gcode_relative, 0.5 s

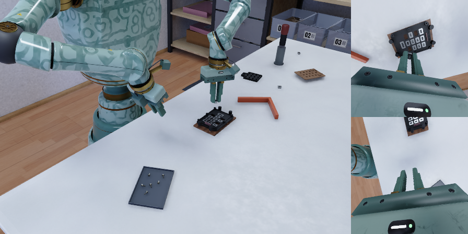R 411 -165 900, 0 45 -89, 100 0 0, 18. L 449 89 845, 7 -9 -99, -49 -87 5, 11. Base. Camera 1016 -773 1446, -55 62 -55, 75 66 0

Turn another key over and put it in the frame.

T1 G91 G1 X0.3 Y-2.4 Z1.0 A-0.5 B-0.1 C-0.1 S18.0
T2 G91 G1 X-1.1 Y-0.9 Z-20.0 A-3.9 B2.2 C26.1 S7.0
